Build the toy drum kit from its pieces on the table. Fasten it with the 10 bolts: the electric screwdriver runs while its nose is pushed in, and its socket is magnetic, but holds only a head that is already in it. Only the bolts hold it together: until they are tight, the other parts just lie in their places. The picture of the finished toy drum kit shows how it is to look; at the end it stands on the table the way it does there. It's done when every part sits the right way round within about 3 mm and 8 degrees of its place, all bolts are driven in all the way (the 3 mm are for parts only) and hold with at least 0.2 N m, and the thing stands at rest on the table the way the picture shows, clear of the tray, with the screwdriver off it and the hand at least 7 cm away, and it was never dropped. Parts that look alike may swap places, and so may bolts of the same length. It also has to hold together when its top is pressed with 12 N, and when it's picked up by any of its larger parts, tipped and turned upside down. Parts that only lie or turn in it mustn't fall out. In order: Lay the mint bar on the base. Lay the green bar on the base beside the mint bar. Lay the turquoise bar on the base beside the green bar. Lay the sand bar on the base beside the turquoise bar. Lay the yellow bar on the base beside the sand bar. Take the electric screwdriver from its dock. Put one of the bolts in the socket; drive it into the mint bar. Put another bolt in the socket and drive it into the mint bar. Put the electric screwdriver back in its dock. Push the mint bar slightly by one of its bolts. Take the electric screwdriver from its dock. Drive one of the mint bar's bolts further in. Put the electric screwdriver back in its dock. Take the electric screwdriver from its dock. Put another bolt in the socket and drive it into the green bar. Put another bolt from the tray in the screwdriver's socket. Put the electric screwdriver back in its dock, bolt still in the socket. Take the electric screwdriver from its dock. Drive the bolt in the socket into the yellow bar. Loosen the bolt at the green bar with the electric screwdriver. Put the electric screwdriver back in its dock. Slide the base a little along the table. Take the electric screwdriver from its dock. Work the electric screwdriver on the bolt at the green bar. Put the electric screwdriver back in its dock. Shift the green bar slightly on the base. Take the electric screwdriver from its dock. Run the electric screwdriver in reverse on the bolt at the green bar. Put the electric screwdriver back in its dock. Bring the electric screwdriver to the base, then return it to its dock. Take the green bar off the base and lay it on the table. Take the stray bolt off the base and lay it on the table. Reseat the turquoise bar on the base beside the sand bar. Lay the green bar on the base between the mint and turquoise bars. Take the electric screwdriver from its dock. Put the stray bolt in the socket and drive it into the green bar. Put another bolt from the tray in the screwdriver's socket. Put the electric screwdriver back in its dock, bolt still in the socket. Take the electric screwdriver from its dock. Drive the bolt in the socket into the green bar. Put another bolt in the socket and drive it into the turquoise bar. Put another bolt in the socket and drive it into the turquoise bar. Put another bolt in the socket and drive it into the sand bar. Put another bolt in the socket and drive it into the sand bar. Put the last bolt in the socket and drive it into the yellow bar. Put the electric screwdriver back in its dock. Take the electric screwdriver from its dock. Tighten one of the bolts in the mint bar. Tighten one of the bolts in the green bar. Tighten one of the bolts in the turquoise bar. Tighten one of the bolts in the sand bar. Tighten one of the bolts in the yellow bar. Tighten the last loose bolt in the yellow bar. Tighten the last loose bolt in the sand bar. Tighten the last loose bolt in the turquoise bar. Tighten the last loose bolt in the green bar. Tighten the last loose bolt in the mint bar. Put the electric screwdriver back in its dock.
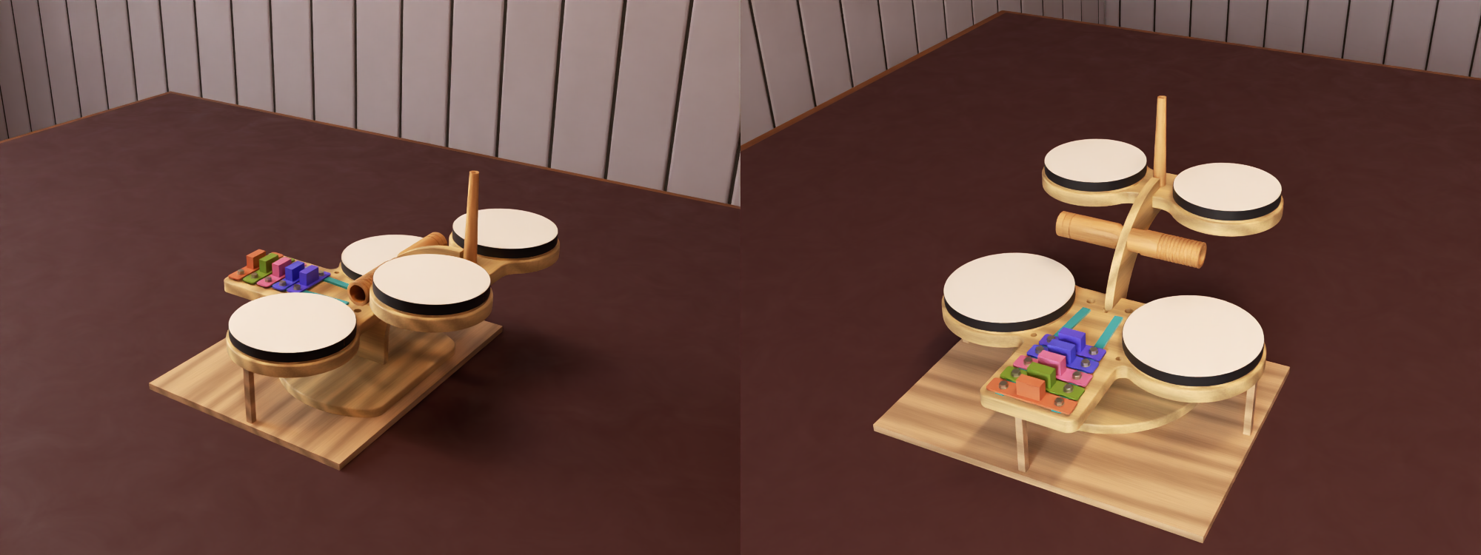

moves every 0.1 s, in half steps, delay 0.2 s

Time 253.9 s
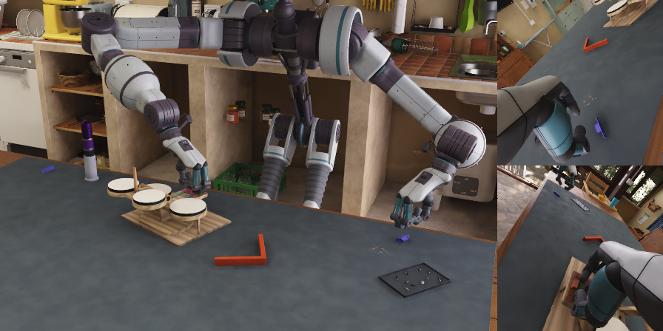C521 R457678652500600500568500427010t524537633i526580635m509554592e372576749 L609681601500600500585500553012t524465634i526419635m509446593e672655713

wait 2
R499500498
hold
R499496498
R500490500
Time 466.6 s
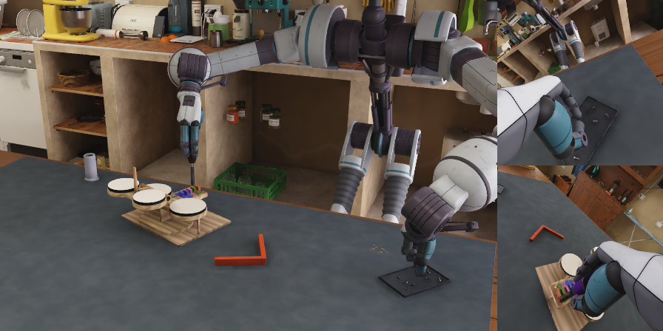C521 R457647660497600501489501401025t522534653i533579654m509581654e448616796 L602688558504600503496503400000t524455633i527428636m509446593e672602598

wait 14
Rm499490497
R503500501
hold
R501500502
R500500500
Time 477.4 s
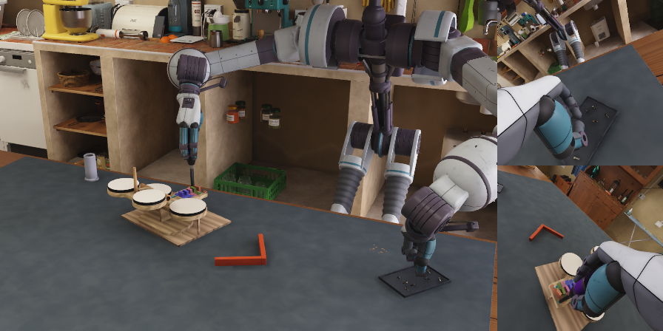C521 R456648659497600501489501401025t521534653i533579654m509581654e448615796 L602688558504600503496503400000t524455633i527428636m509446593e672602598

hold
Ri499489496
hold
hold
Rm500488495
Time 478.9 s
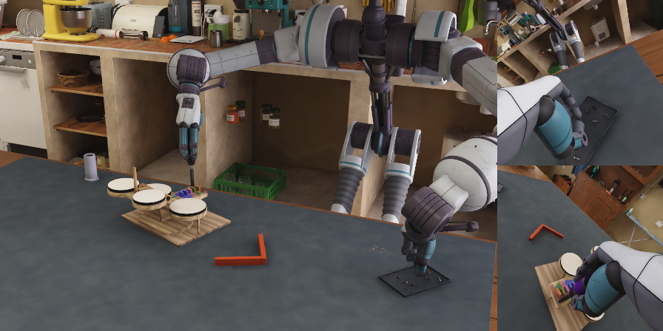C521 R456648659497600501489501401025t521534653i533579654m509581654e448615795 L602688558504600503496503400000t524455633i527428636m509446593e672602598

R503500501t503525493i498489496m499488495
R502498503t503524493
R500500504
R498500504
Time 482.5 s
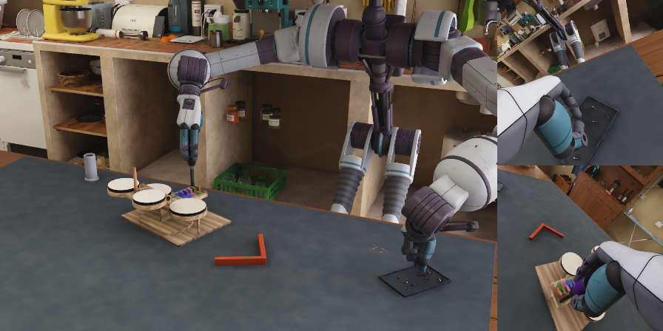C521 R456649659497600501489501401025t522534653i533579654m509580654e448615796 L602688558504600503496503400000t524455633i527428636m509446593e672602598

R500510500
hold
R500506500
R499502498
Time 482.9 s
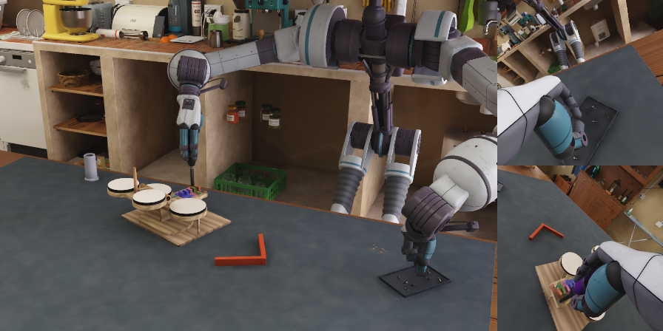C521 R456650659497600501489501401025t522534653i533579654m509580654e448615796 L602688558504600503496503400000t524455633i527428636m509446593e672602598

R499500498
R501500497
R502500499
R502500499
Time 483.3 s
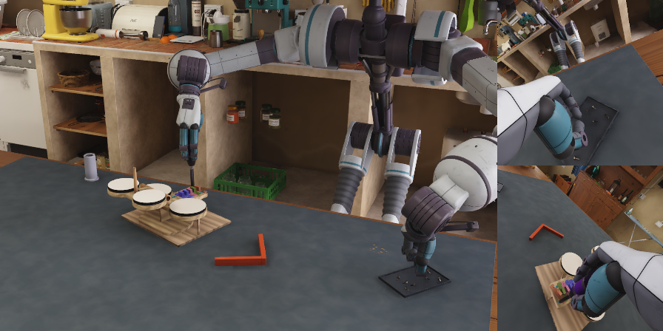C521 R456649659497600501489501401025t522534653i533579654m509580654e448615796 L602688558504600503496503400000t524455633i527428636m509446593e672602598

R499498498
R499494498
R499492498
R500490500
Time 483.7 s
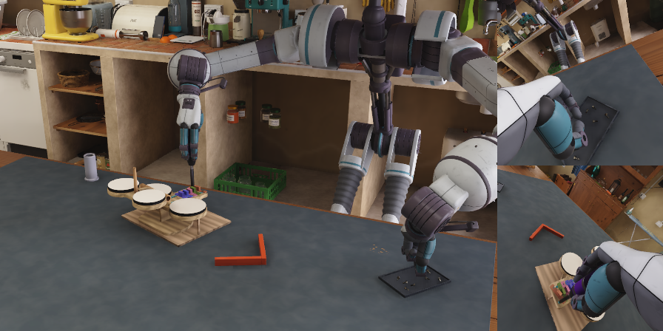C521 R456649659497600502489501401025t522534653i533579654m509580654e448615795 L602688558504600503496503400000t524455633i527428636m509446593e672602598

hold
hold
hold
hold
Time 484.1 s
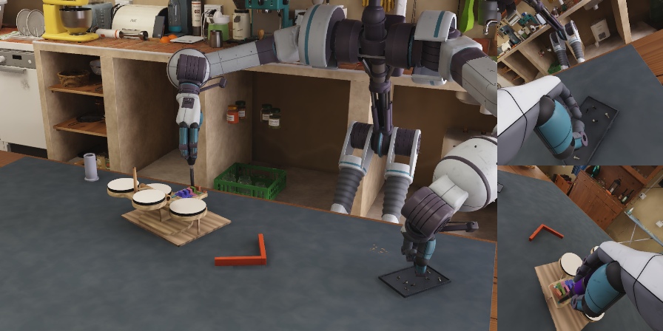C521 R456648659497600501489501401025t522534653i533579654m509580654e448615795 L602688558504600503496503400000t524455633i527428636m509446593e672602598

hold
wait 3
R500496500
R500492500
R500484500
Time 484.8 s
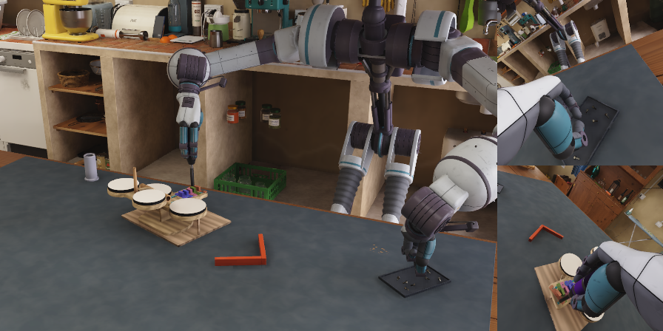C521 R456648659497600501489501401025t522534653i533579654m509580654e448615795 L602688558504600503496503400000t524455633i527428636m509446593e672602598

R501474502
R503472501
R502478499
R502488499
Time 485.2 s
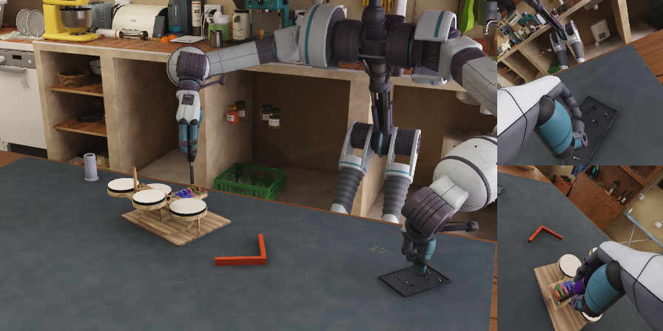C521 R456644659497600501489501401025t522534653i533579654m509580654e447614795 L602688558504600503496503400000t524455633i527428636m509446593e672602598

R500494500
hold
hold
hold
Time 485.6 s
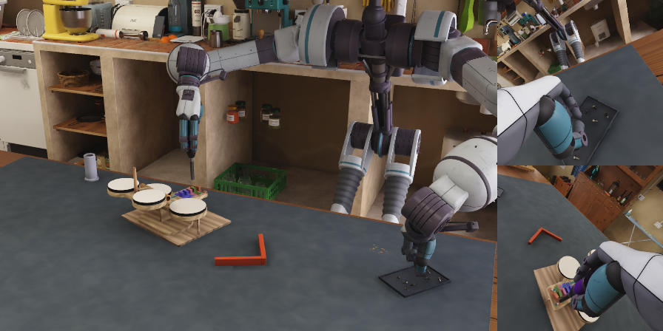C521 R456642659497600501489501401025t522534653i533579654m509580654e447614794 L602688558504600503496503400000t524455633i527428636m509446593e672602598

hold
hold
Rm500487494
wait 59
Ri498489497
hold
hold
hold
hold
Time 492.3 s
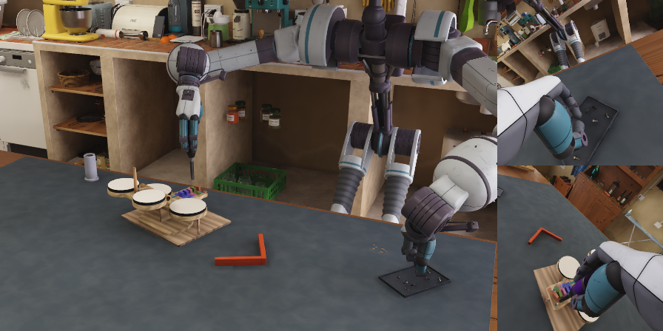C521 R456642659497600501489501401025t522534653i533579654m509580654e447614794 L602688558504600503496503400000t524455633i527428636m509446593e672602598

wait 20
Rt502525492
hold
hold
hold
hold
hold
hold
hold
hold
hold
hold
hold
hold
R493496504500502500500
R482494513500506500500
R464492525498512501500e498448539
R444488535498520501500
R439486538500522500500
R447486533500518500500e504436537
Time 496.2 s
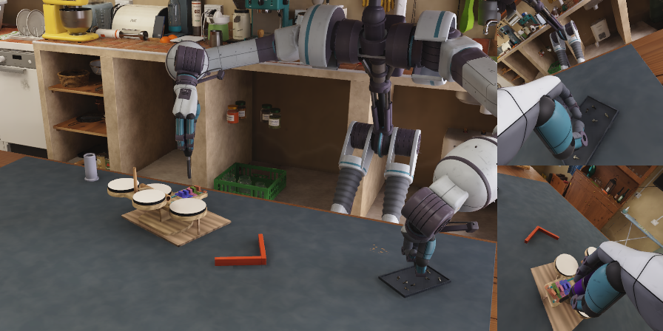C521 R451642662497600501483501401025t522534653i533579654m509580654e447604801 L602689558504600503496503400000t524455633i527428636m509446593e672602598

R455488526500516500500e509492525
R456488525500516500500 L500502500
R447490533500518500500
R431486545499522503500
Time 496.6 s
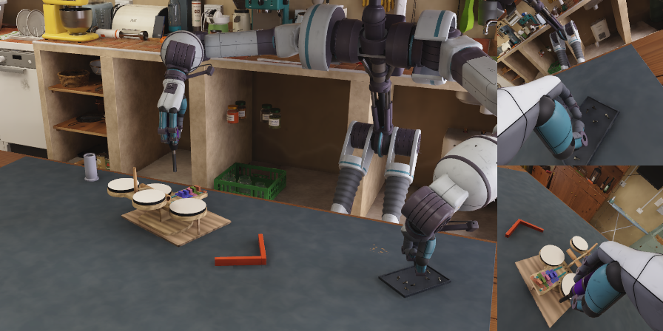C521 R440639668498600501470500405025t522534653i533579654m509580654e448600807 L602688558504600503496503400000t524455633i527428636m509446593e672602598

R419486555501528502500
R414484558501532502500
R408484557501532502500
R406486556501532502500
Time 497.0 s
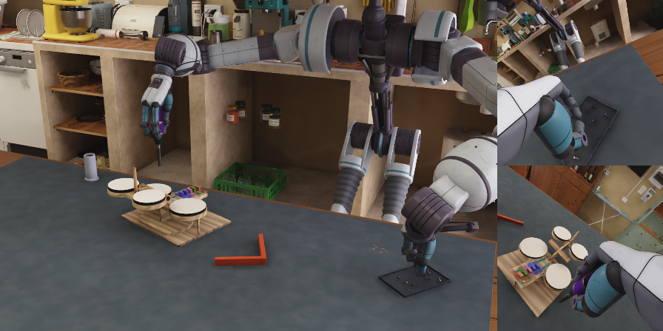C521 R425637678498600501454500411025t522534653i533579654m509580654e453613811 L602688558504600503496503400000t524455633i527428636m509446593e672602598

R404486557502534503500
R407488558502534503500
R408490560502532503500
R406494561501532502500
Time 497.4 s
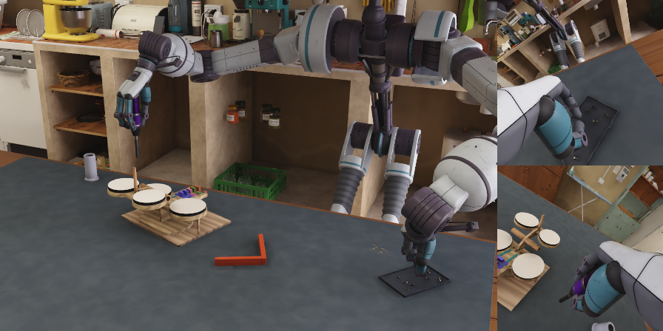C521 R405634690498600501434499425025t522534653i533579654m509580654e456618813 L602689558504600503496503400000t524455633i527428636m509446593e672602598

R408498560501532502500
R414502556501532502500
R420502550504530502500
R418500546502530503500
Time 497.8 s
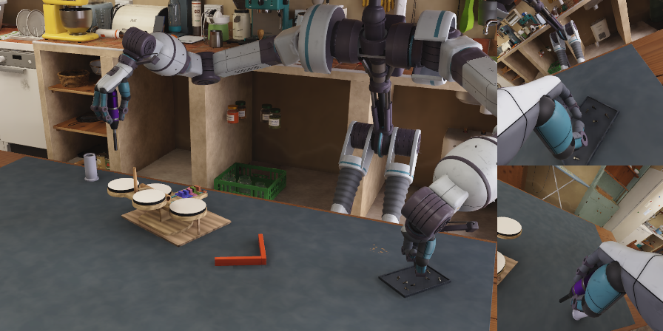C521 R386634703498600502419500442025t522534653i533579654m509580654e457619814 L602689558504600503496503400000t524455633i527428636m509446593e672602598

R421500544502528503500
R433502539501524502500e492478498
R448500530501518502500
R467498518501510502500
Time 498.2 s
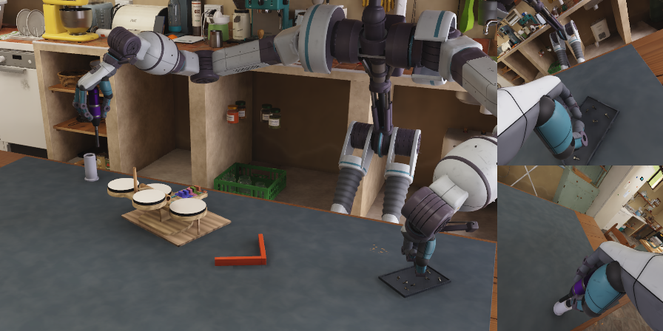C521 R370635713498600503409500460025t522534653i533579654m509580654e455616813 L602689558504600503496503400000t524455633i527428636m509446593e672602598

R484498508501506502500
R495496503
hold
hold
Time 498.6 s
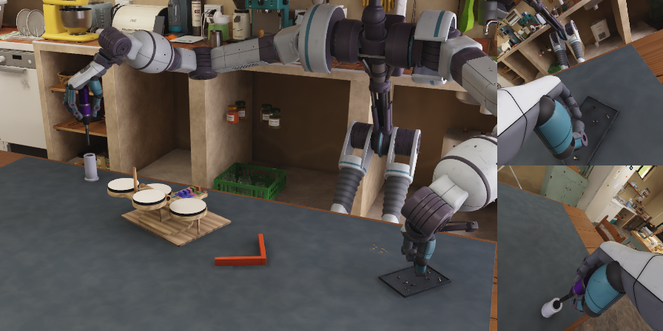C521 R363635716499600503406500466025t522534653i533579654m509580654e454614813 L602689558504600503496503400000t524455633i527428636m509446593e672602599

hold
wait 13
R502500499
R502506499
R503514501
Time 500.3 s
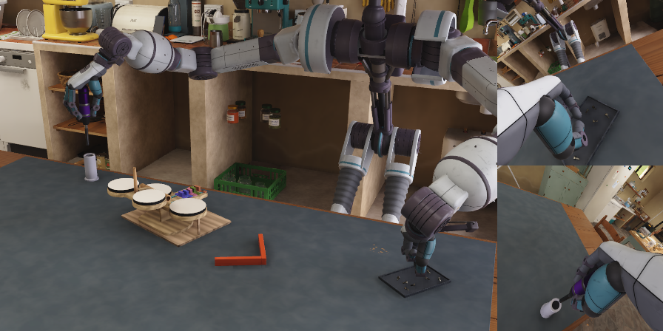C521 R363635716498600504406499466025t522534653i533579654m509580654e454614813 L602689558504600503496503400000t524455633i527428636m509446593e672602598

R501526502
R501536502502500499500t501525492
R501544502
R501550502
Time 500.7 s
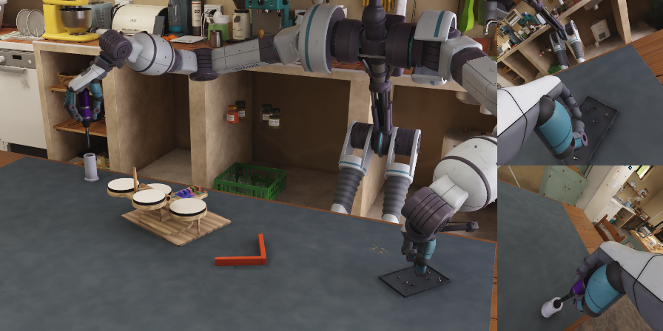C521 R363641717498600504406500466025t522534653i533579654m509580654e455616813 L602689558504600503496503400000t524455633i527428636m509446593e672602598

R501556502
R504556502t502525492i498490497
R504550502
R503540501
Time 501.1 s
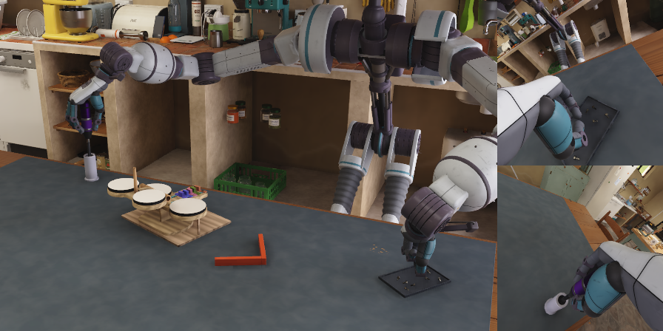C521 R364651717499600505406500466025t521534653i533579654m509581654e457621814 L602689558504600503496503400000t524455633i527428636m509446593e672602598

R500530500
R500518500
R498506501
hold
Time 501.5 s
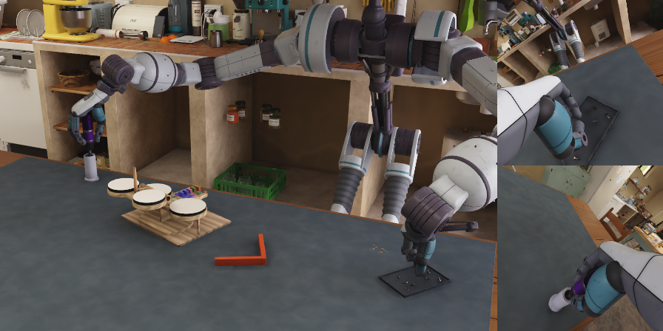C521 R364659717499600505406500466025t521534653i533579654m509581654e459624814 L602689558504600503496503400000t524455633i527428636m509446593e672602598

hold
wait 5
R502498499
R500500500t503526492
R499504498e498496501
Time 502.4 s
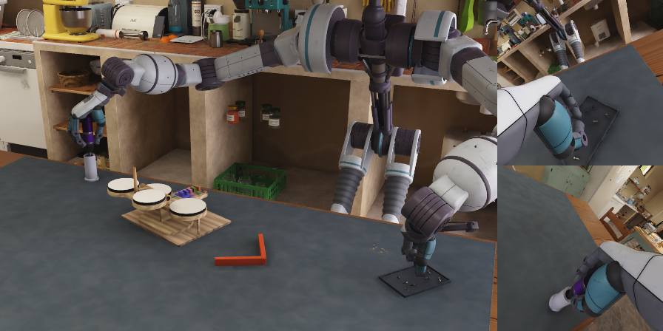C521 R364660717499600505406500466025t521534653i533579654m509581654e459625814 L602689558504600503496503400000t524455633i527428636m509446593e672602598

R499510498
R500514500
R500514500
R499512498t502525492
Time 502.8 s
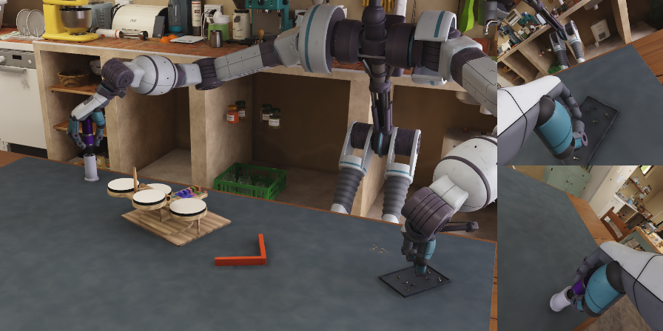C521 R363663717499600505406500466025t522535653i533579654m509580654e459625814 L602689558504600503496503400000t524455633i527428636m509446593e672602598

R499510498
R499506498
hold
hold
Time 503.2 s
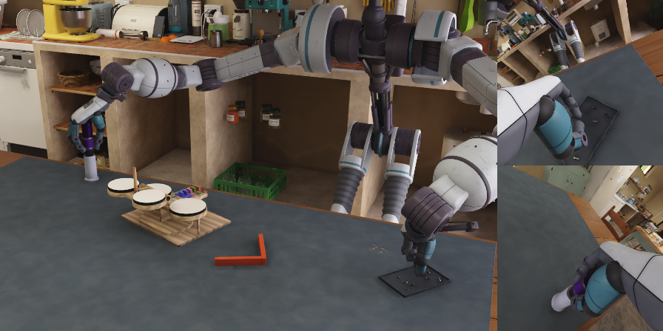C521 R363665717499600505406500466025t522534653i533579654m509580654e459626814 L602689558504600503496503400000t524455633i527428636m509446593e672602598

Rt502526492
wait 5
R503498501
R503500501
hold
hold
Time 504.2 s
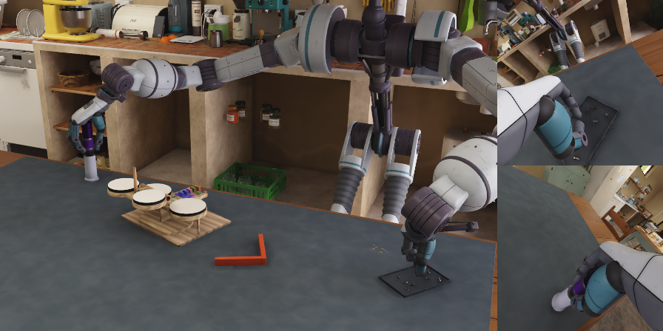C521 R363665717498600504406500466025t522535653i533579654m509581654e459626814 L602689558504600503496503400000t524455633i527428636m509446593e672602598

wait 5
R500500500t502523493i499490497m499488495
Rt501510498i499496499m500494498
Rt500499500i499500500m501500500
R502498499i500501500m500501500
Ri500501500
Rt500500499i500501500m500501500
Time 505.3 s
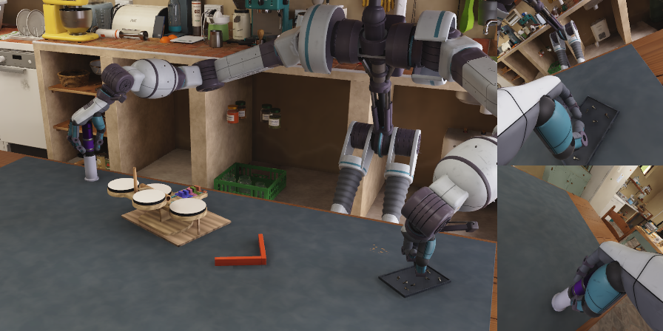C521 R363665717498600504406500466029t522532653i533581654m509582654e459626814 L602689558504600503496503400000t524455633i527428636m509446593e672602598

Rt500499500i500502500m500502500
Rt500494500i500506500m500506500
Rt500491500i500511500m500510500
Rt500490500i500512500m500512500
Rt500490500i500511500m500511500
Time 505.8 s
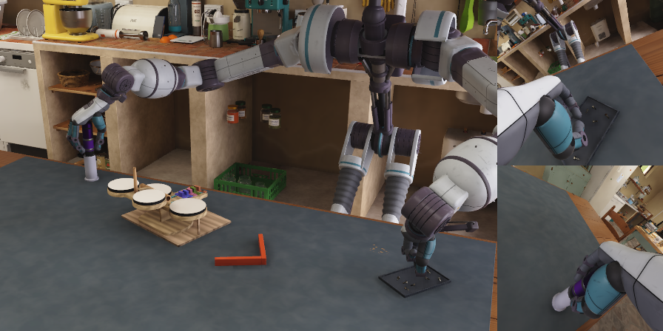C521 R363665717498600504406500466037t521529653i533585654m509587654e459626814 L602689558504600503496503400000t524455633i527428636m509446593e672602598

Rt500492500i500508500m500508500
Rm500504500
hold
hold
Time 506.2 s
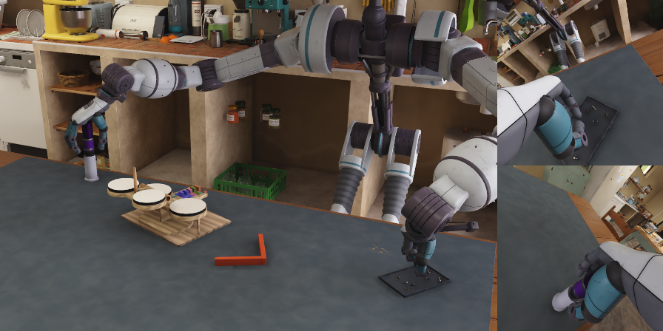C521 R363665717499600504406500466061t521518653i533599654m509600654e459626814 L602689558504600503496503400000t524455633i527428636m509446593e672602598

hold
R500498500
hold
hold
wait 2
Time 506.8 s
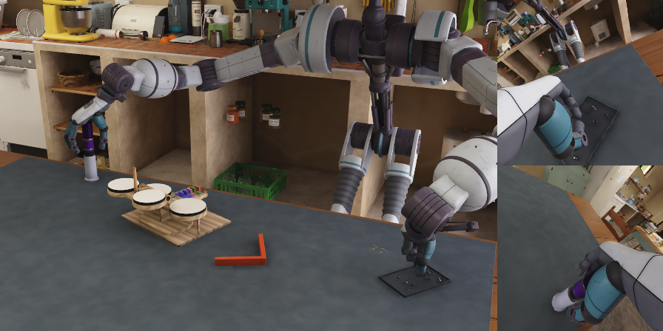C521 R363665717499600505406500466063t521516653i533600654m509600654e459626814 L602689558504600503496503400000t524455633i527428636m509446593e672602598

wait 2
R500496500
R500488500
R499474498
R499460498
R499444498
R500434500
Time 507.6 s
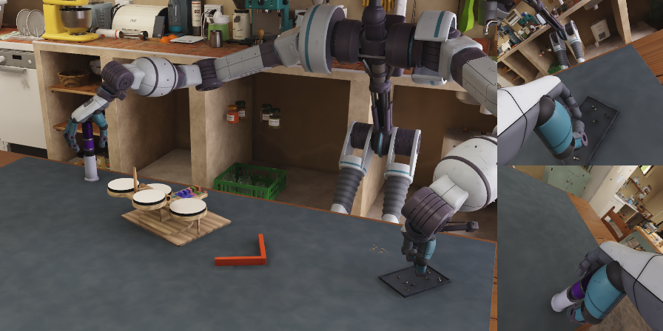C521 R363660716498600504406500466063t521516653i533600654m509600654e458624813 L602689558504600503496503400000t524455633i527428636m509446593e672602598

R501430502
R499434503
R498434501e487464498
R499438498
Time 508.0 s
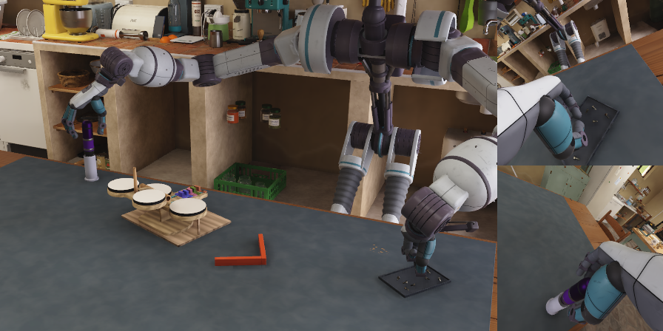C521 R363648717498600504406500466063t521516653i533600654m509600654e456619813 L602689558504600503496503400000t524455633i527428636m509446593e672602598

R500442500
R501446502
R503458501
R501472502
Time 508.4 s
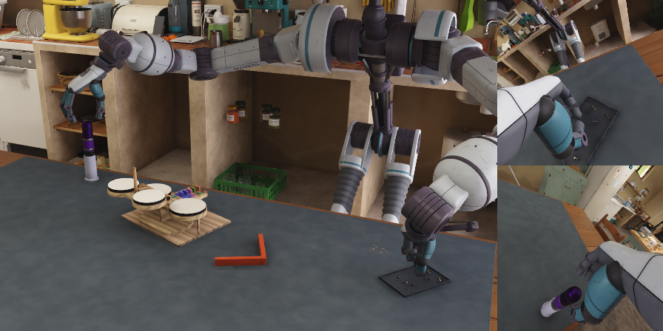C521 R363635717498600504406500466063t521516653i533600654m509600654e454613812 L602689558504600503496503400000t524455633i527428636m509446593e672602599

hold
R498496501
R500500500
hold
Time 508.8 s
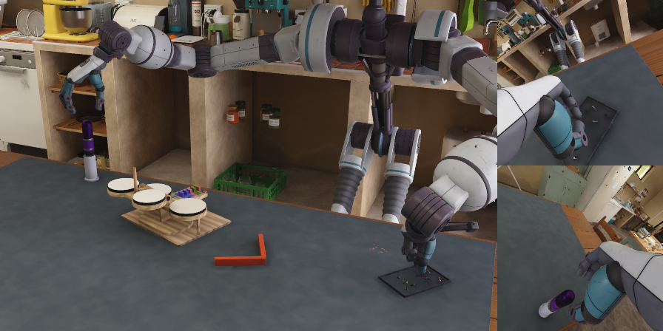C521 R363630717498600504406500466063t521516653i533600654m509600654e453611812 L602689558504600503496503400000t524455633i527428636m509446593e672601599

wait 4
Rt500498501i500503501m500498500
Rt500491502i497511502m498482491
Rt500481501i494521501m498465473
Rt501479499i492520499m499461452
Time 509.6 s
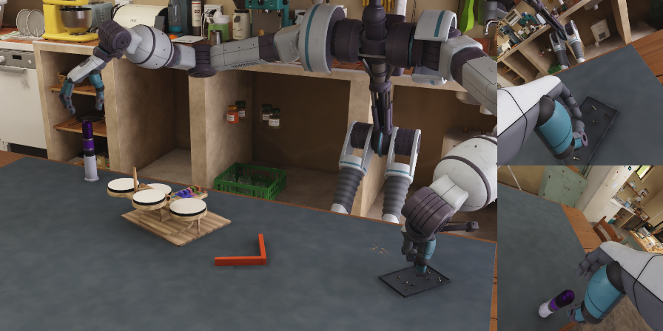C521 R363630717498600505406500466067t521513654i533605656m508594652e453611812 L602689558504600503496503400000t524455633i527428636m509446593e672601599

Rt500480497i492516496m501475453
Ri494508497m501490474
Rm501497491
Rm500500495
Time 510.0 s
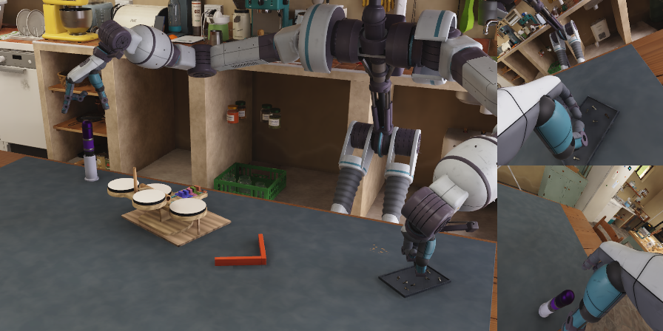C521 R363630717498600505406500466084t521487652i522627654m508554598e453611812 L602689558504600503496503400000t524455633i527428636m509446593e672601599

Rm500500495
hold
hold
hold
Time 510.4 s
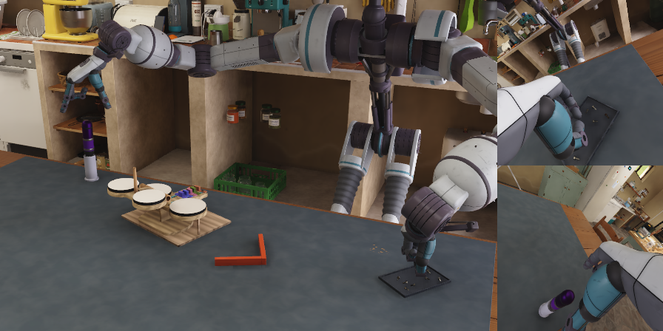C521 R363630717499600505406500466085t521486652i522629653m508554593e453611812 L602689558504600503496503400000t524455633i527428636m509446593e672601599

hold
R505500497499498498500t500503501i500497501
R515502491499492498500t500507502i499493502
R532502475500482500500t500509501i499491501
R550502459500470500500t500511501i500490501
R565500445500462500500t500510500i500490500
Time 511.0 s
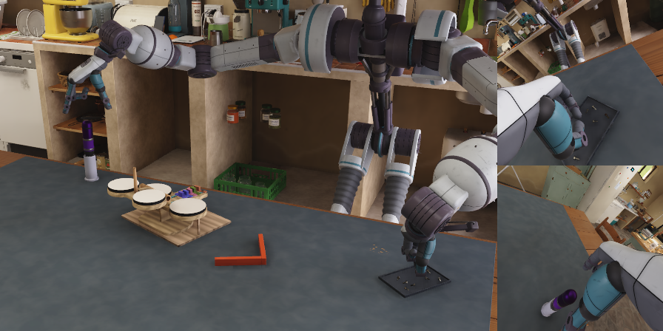C521 R367630715499600504408501461075t521493654i521622655m508554593e454613812 L602689558504600503496503400000t524455633i527428636m509446593e672601599

R575500439499456498500t500510500i500490500
R581498438499450498500t500509500i500490500
R586498437496450498500t500509499i500490496e500502500
R588498436496450498500t500509495i501490490
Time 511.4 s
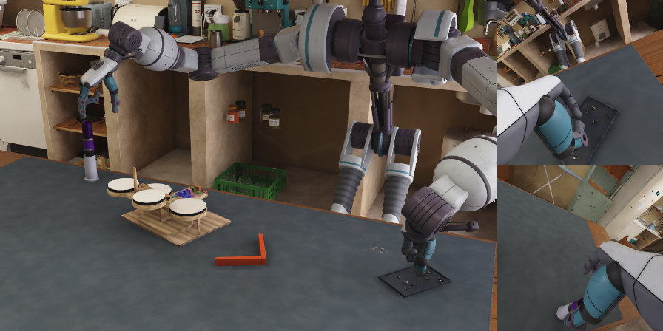C521 R384630701497600504428500431053t521507654i521607655m508554593e454615812 L602689558504600503496503400000t524455633i527428636m509446593e672601599

R586496435498450497500t501509489i502490485
R584496434498448497500t502509485i503491485
R585500436498448497500t502507487i502492491
R587504439498450497500t501507490i501491496
